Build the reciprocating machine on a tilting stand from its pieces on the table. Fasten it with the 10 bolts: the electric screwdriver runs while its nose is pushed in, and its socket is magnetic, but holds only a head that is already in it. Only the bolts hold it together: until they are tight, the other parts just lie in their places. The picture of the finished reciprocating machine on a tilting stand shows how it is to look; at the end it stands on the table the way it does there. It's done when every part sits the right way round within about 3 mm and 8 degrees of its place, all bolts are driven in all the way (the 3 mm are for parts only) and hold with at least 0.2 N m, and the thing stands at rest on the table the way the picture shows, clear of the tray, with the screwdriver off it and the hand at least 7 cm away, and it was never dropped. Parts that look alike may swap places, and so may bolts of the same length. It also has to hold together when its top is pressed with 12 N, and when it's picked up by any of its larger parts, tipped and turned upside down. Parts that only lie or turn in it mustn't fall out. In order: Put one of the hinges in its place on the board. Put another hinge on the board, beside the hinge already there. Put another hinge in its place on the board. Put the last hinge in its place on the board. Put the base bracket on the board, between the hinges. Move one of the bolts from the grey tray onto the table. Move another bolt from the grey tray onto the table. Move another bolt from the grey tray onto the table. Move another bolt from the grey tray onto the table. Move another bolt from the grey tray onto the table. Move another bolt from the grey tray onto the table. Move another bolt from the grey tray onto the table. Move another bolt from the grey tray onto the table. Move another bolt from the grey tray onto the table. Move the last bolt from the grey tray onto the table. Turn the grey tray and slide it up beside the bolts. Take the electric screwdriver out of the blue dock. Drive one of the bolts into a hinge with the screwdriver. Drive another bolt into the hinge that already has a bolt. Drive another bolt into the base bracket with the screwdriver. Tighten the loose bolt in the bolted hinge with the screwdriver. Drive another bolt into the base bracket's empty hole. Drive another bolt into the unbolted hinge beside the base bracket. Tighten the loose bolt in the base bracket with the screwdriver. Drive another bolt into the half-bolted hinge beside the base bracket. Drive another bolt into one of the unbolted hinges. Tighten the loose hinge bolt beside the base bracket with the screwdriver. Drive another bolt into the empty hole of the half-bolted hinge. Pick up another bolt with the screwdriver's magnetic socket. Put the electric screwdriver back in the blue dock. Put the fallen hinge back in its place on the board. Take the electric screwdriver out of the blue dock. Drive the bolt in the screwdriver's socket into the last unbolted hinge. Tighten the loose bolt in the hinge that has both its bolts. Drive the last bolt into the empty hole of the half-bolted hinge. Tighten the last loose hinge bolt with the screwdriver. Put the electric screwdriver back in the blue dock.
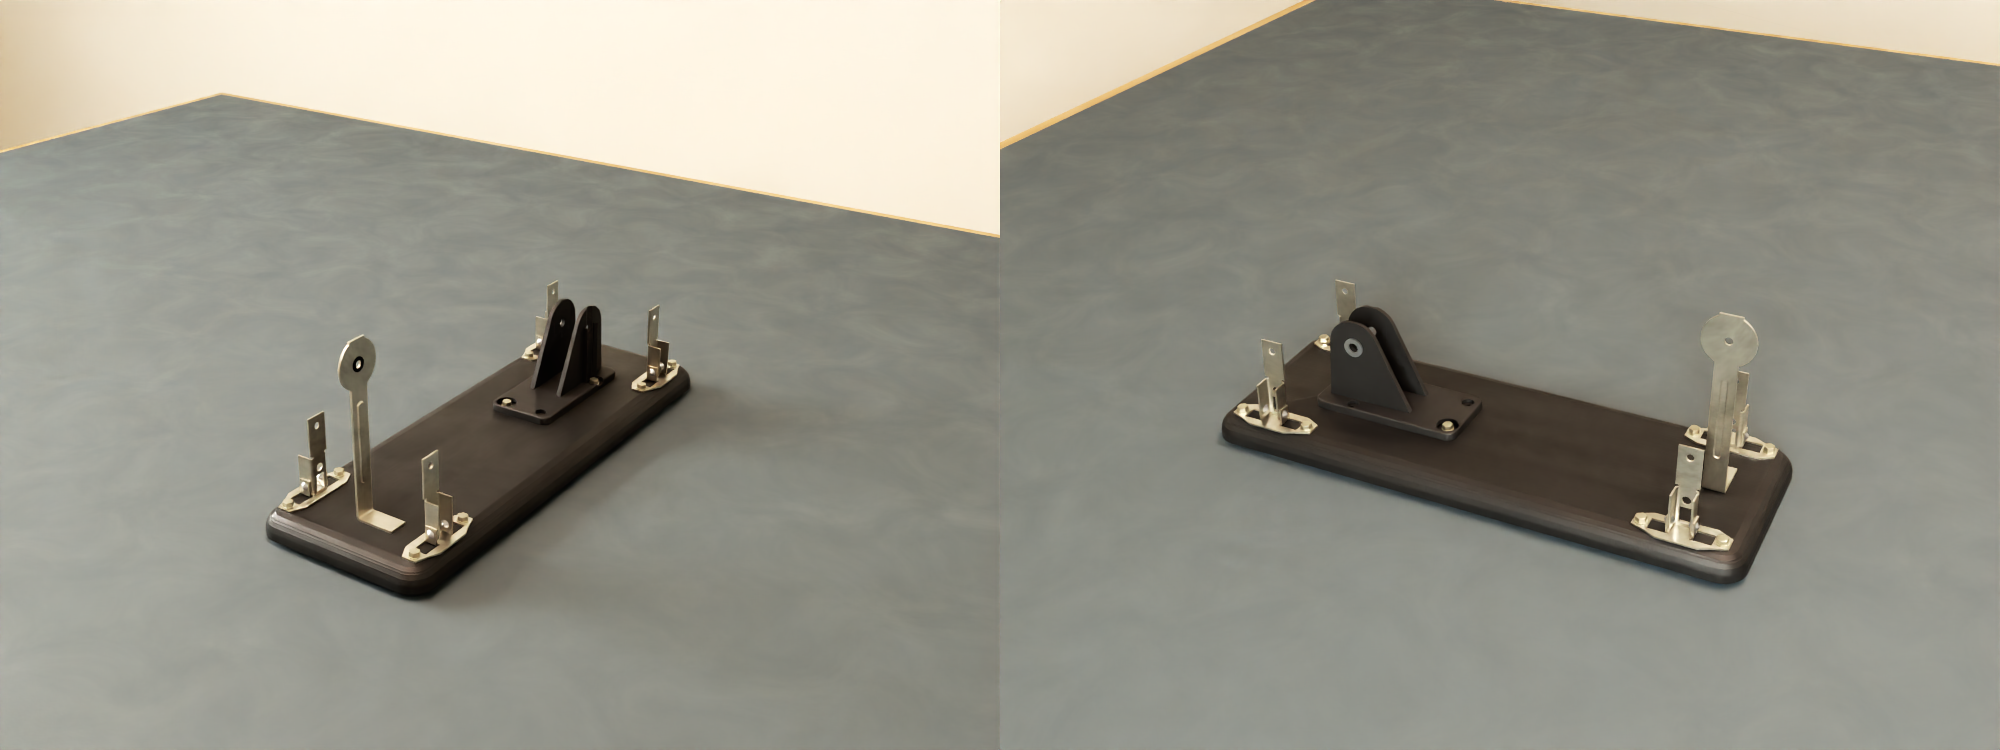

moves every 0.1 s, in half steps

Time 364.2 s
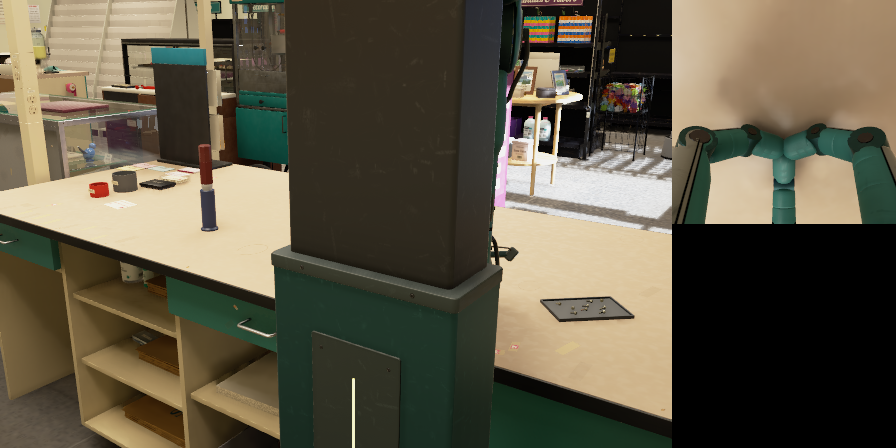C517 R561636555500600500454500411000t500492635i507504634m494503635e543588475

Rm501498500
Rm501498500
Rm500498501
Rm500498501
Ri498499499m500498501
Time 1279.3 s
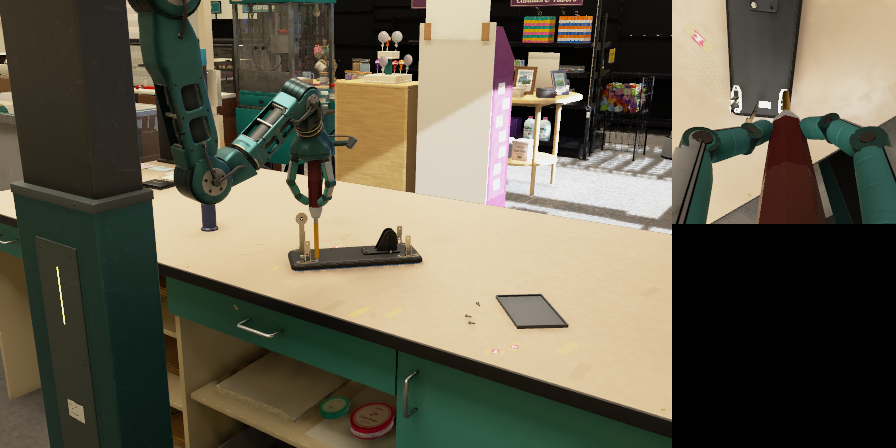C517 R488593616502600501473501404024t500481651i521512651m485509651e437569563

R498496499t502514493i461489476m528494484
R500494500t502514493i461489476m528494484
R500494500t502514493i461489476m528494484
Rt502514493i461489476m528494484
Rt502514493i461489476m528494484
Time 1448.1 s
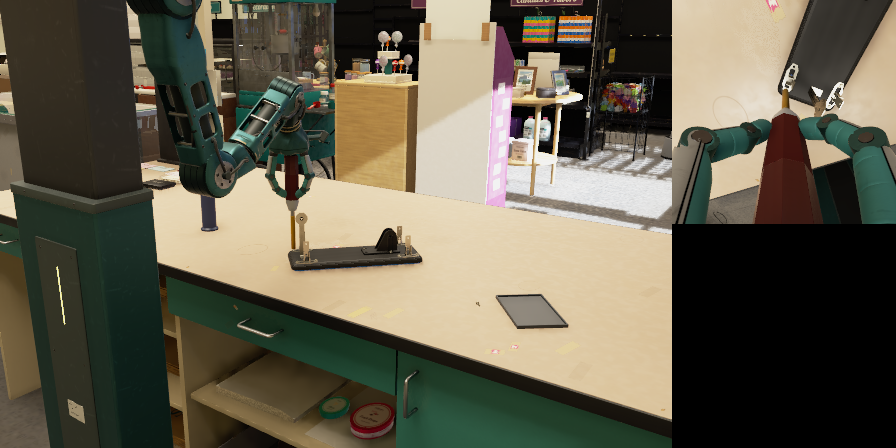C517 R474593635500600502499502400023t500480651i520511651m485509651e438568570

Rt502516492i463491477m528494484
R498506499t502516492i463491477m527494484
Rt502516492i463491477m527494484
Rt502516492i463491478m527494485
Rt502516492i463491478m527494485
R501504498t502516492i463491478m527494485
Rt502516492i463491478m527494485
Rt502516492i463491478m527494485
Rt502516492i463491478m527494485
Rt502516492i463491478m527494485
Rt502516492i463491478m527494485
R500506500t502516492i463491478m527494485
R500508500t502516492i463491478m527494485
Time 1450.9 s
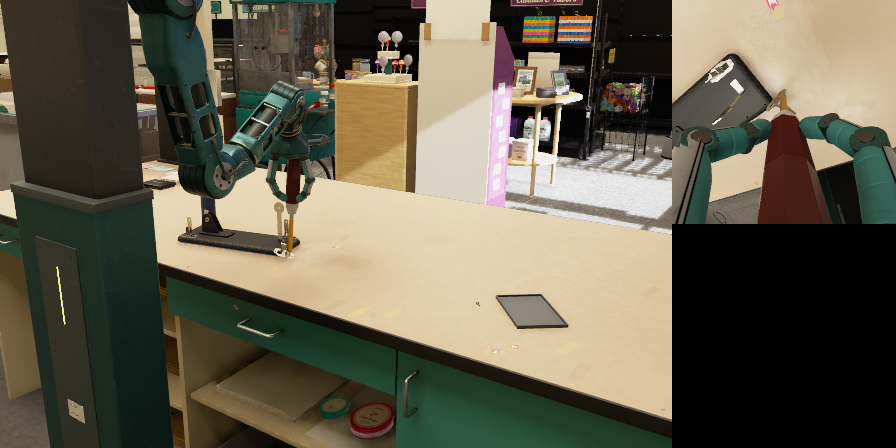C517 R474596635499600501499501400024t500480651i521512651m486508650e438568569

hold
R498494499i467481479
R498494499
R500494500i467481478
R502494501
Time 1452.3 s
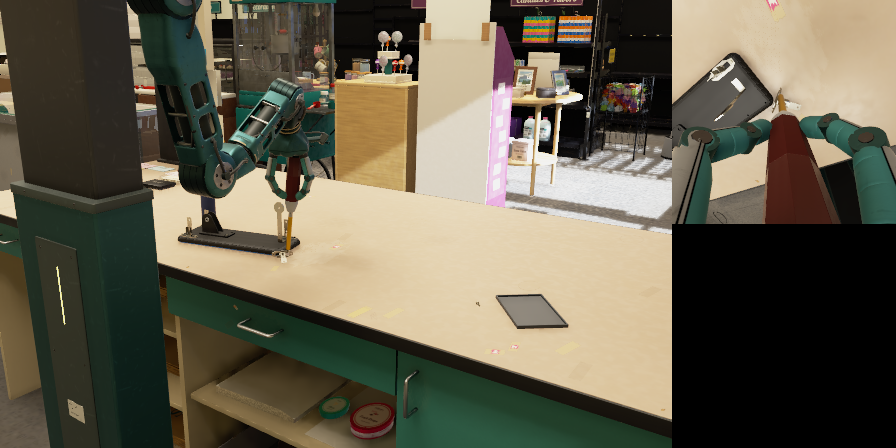C517 R473594635499600501499501400024t500480651i521512652m486508650e438568570

Rm526486482
Rm526486482
Rm526486481
Rm526486481
Ri466481477m526486481
Rm526486482
Rm526487482
Rm526487482
Rm526487482
Rm526487482
Rt500522489m526487482
Rm526487482
Rm526487482
Ri466481477m526487482
Ri466481477m526487482
Ri466481477m526487482
Ri466481477m526487482
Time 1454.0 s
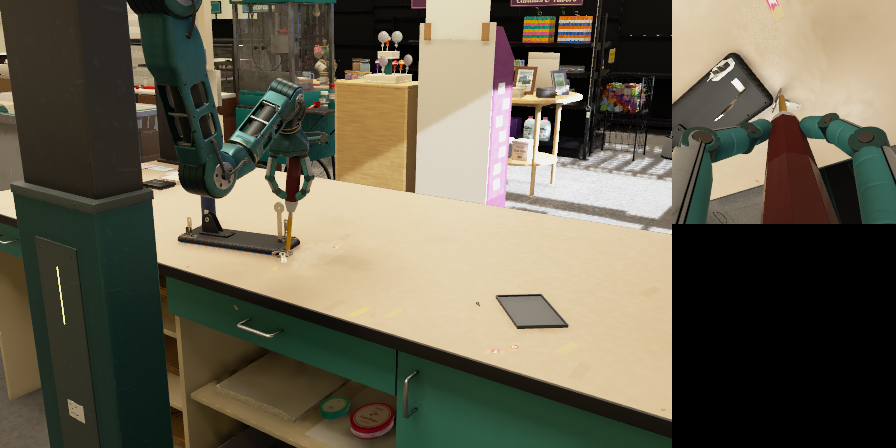C517 R473594635499600501499501400024t500480651i521512652m486508650e438568570

Ri466481477m526487482
Ri466481477m526487482
Rm526487482
Rm526487482
Rm526487482
Rm526487482
Rm526487482
Rm526487482
Rm526488482
Ri466481476m526488482
Ri466481476m526488482
Rm526488482
R500494500m526488482
R501492498m526488482
R501490498m526488482
R500492500m526488482
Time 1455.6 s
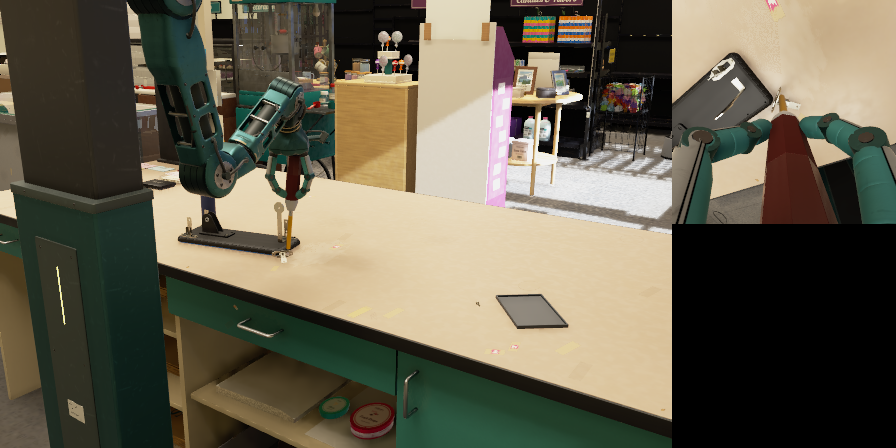C517 R474593634499600501499501400024t500480651i521512652m486508650e438568570

R500494500i466481476m526488482
R500494500i466481476m526488482
Ri466481476m526488482
R500496500i466481476m526488482
Rt500521489i466481476m526488482
Ri466481476m526488482
Ri466481476m526488482
Ri466481476m526488482
Ri466481476m526488482
Ri466481476m526488482
Ri466481476m526488483
Ri466481476m526488483
Ri466481476m526488483
Ri466481476m526489482
Ri466481476m526489483
Ri465481476m526489483
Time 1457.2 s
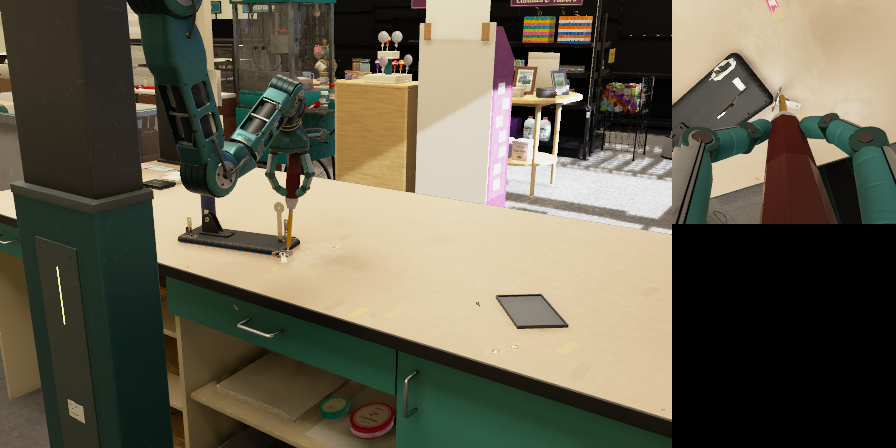C517 R474592635499600501499501400024t500480651i521512652m486508650e439568571

Ri465481476m526489483
Ri465481476m526489483
R498494499i465481476m526489483
R499486497i465481475m526489482
R498480495i465481475m526489482
R497480490500502500500i465481475m526489482
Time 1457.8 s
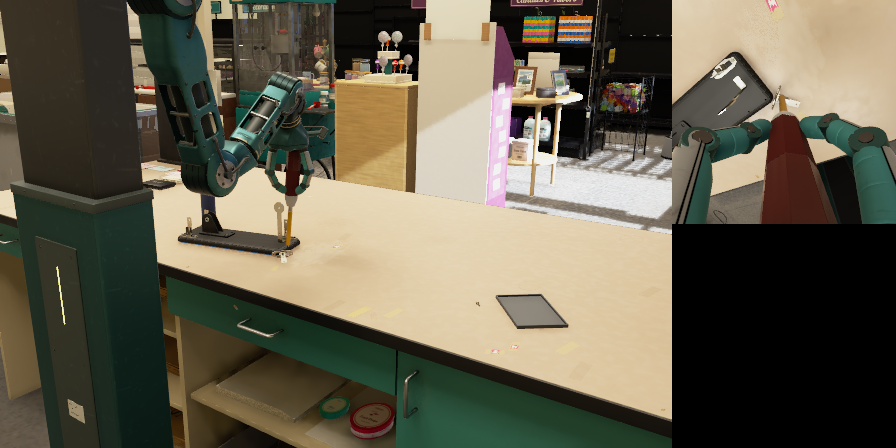C517 R473590634500600502499502400024t500480651i521512652m486508650e439568571

R498484489498502499500i465481475m526489482
R499490491i465481475m526489482
Ri465481475m526489482
Ri465481475m526489483
Ri465481475m526489483
Ri465481475m526489483
Ri465481475m526489483
Ri465481475m526489483
Ri465481475m526489483
Ri465481475m526489483
Ri465481475m526489483
Ri465481475m526489483
Ri465481475m526489483
Ri465481475m526489483
Ri465481475m526490483
Ri465481475m526490483
Ri465481475m526490483
Ri465481475m526490483
Ri465481475m526490483
Ri465481475m526490483
Ri465481475m526490483
Ri465481475m526490483
Ri465481475m526490483
Ri465481475m526490483
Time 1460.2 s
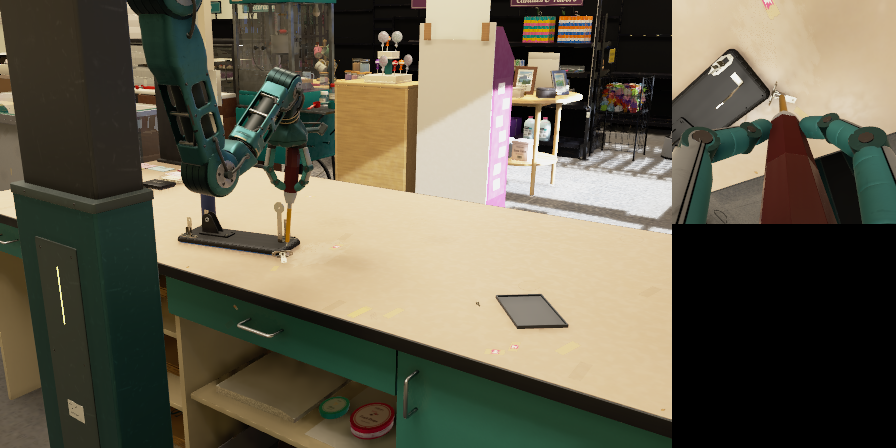C517 R473588632500600501498501400024t500480652i521512652m486508650e439568571

Rt501520490i465481475m526490483
Ri465481475m526490483
Ri465481474m526490483
Ri465481474m526490483
Ri465481474m526490483
Ri465481475m526490483
Ri465481475m526490483
Ri465481475m526490483
Ri465481475m526490484
Ri465481475m526490484
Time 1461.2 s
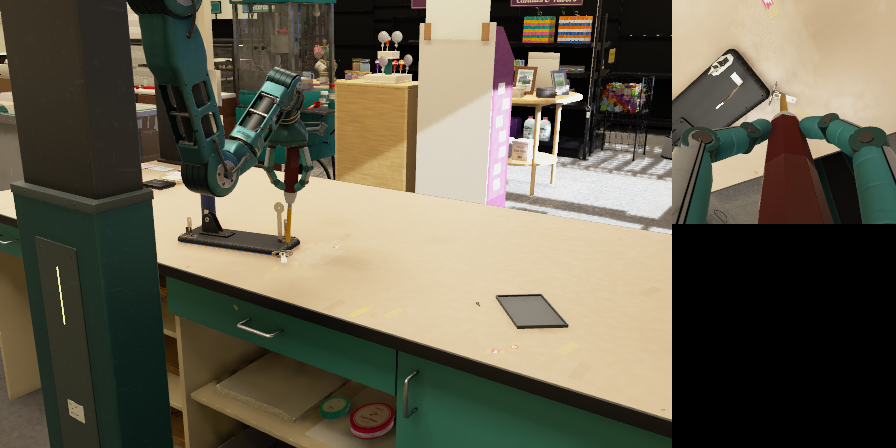C517 R473588632500600501498501400024t500480652i521512652m486508650e439568571

Ri465481475m526490484
Ri465481475m527490483
Ri465481475m527490483
Ri465481475m527490483
Ri465481475m527490483
Ri465481475m527490483
Ri465481475m527490483
Ri465481475m527490483
Ri465481475m527490483
Ri465481475m527490483
Ri465481474m527490483
Ri465481474m527490483
Ri465481474m527490483
Ri465481474m527490483
Ri465481474m527490483
Ri465481474m527490483
Ri465481474m527490483
Ri465481474m527490483
Ri465481474m527490483
Ri465481474m527490483
Ri465481474m527490483
Ri465481474m527490483
Ri465481474m527490483
Ri465481474m527490483
Ri465481474m527490483
Ri465481474m527490483
Ri465481474m527490483
Ri465481474m527490483
Ri465481474m527490483
Ri465481474m527490483
Ri465481474m527490483
Ri465481474m527490483
Ri465481474m527490483
Ri465481474m527490483
Ri465481474m527490483
Ri465481474m527490483
Ri465481474m527490483
Ri465481474m527490483
Ri465481474m527490483
Rt501520490i465481474m527490483
Rt501520490i465481474m527490483
Rt501520490i465481474m527490483
Rt501520490i465481474m527490483
Rt501520490i465481474m527490483
Rt501520490i464481474m527490483
Rt501520490i464481474m527490483
Rt501520490i464481474m527490483
Rt501520490i464481474m527490483
Rt501520490i464481474m527490483
Rt501520490i464481474m527490483
Rt501520490i464481474m527490483
Rt501520490i464481474m527490483
Ri464481474m527490483
Ri464481474m527490483
Ri464481474m527490483
Ri464481474m527490483
Ri464481474m527490483
Ri464481474m527490483
Ri464481474m527490483
Ri464481474m527490483
Ri464481473m527490483
Ri464481473m527490483
Ri464481474m527490483
Ri464481474m527490483
Ri464481474m527491483
Ri464481473m527491483
Ri464481473m527491483
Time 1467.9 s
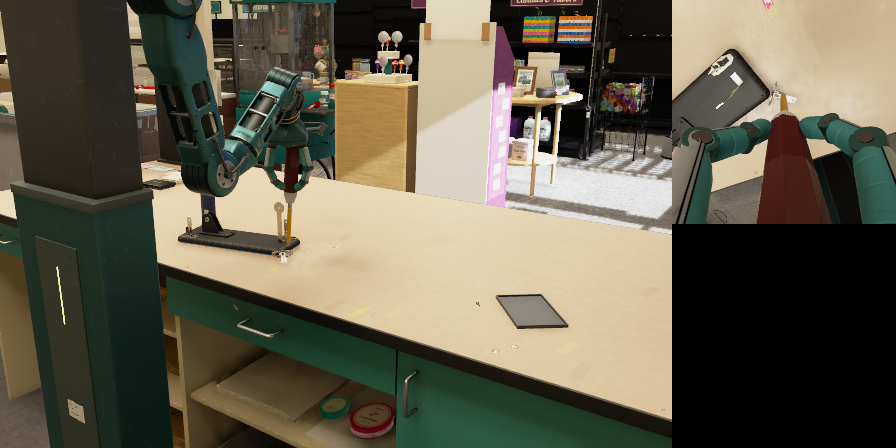C517 R473588632500600501498501400024t500480652i521512652m486508650e439568571

Ri464481473m527491483
Rt501519491i464481474m527491483
Rt501519491i464481474m527491483
Ri464481473m527491483
Rt501520490i464481473m527491483
Rt501520490i464481473m527491483
Rt501520490i464481473m527491483
Ri464481473m527491483
Ri464481473m527491483
Ri464481473m527491483
Ri464481473m527491483
Ri464481473m527491483
R500496500i464481473m527491483
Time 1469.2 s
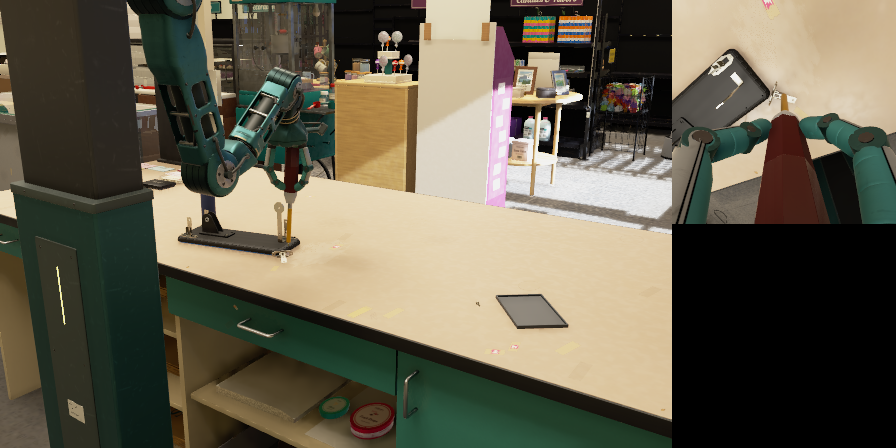C517 R473588632500600501498501400024t500479652i521512652m486508650e439568571

R500480500i464481473m527491483
R500460500i464481473m527491483
R487444512501492498500i464481473m527491483
R470438530501482498500i464481473m527491483
R455450548500472500500i464481473m527491483
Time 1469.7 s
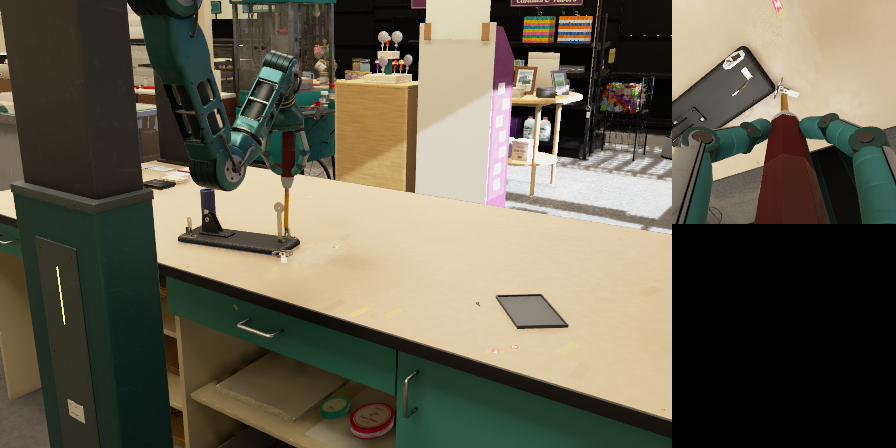C517 R470578635501600501504501400024t500479652i521512652m486508650e443566578

R448470556500466500500i464481473m527491483
R444482561503464499500i464481473m527491483
R443482560503464499500i464481473m527491483
R443482560503464499500i464481473m527491483
R443482560502464501500i464481473m527491483
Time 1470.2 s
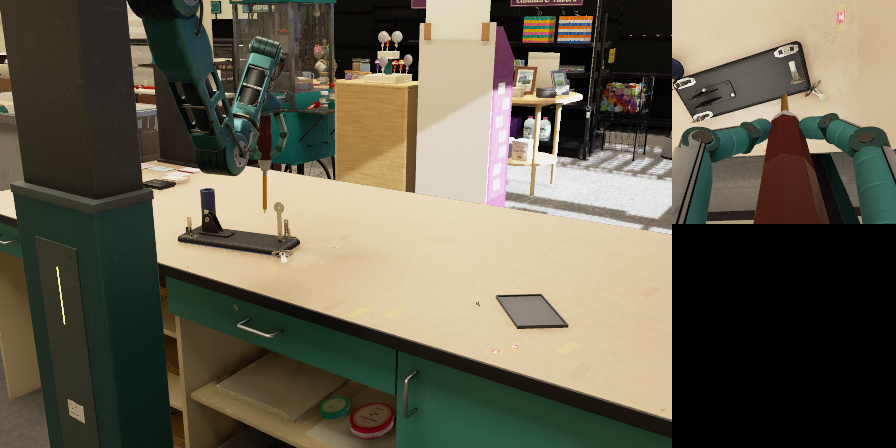C517 R455572651501600502536502407024t500479652i521512651m486508650e442561590

R443482560502464501500i464481473m527491483
R443482560503464499500i464481473m527491483
R443484558503462499500i464481473m527491483
R443482558503462499500i464481473m527491483
R443482558503464499500i464481473m527491483
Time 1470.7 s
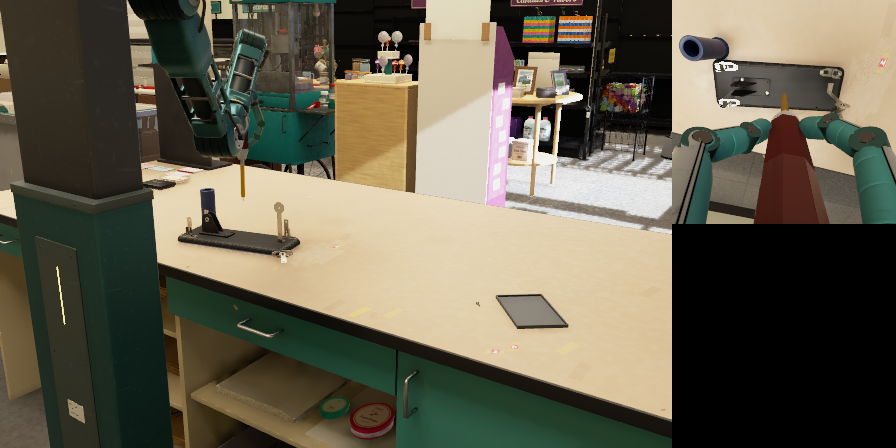C517 R440569667501600504566502425024t500479652i521512651m486508650e439554603

R443482560503464499500i464481473m526491483
R444482561502464501500i464481473m526491483
R444480561502464501500i464481473m526491483
R445480559503464499500i464481473m526491483
R445482559503464499500i464481474m526491484
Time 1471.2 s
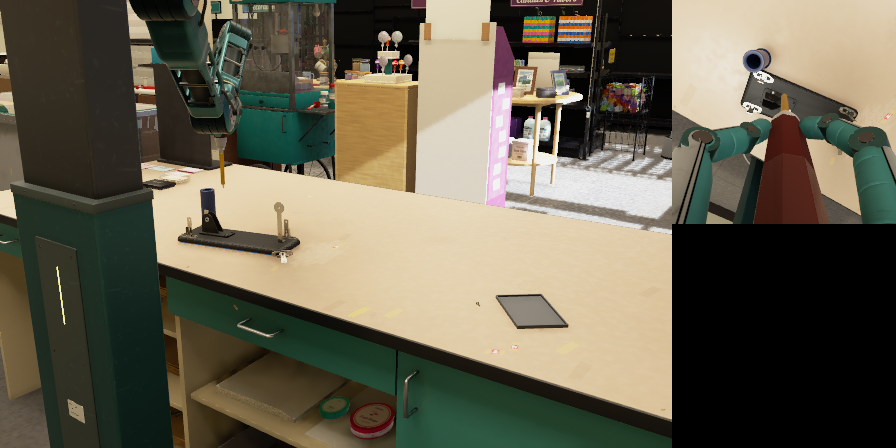C517 R425564684501600505587502451024t500479652i521512651m486508650e433543617

R448482556503466499500i464481474m526491484
R452482553503468499500i464481474m526491484
R463494538503476499500i464481473m526491483
R479508522502486501500i464481473m526491483
R493512508502494501500i464481474m526491484
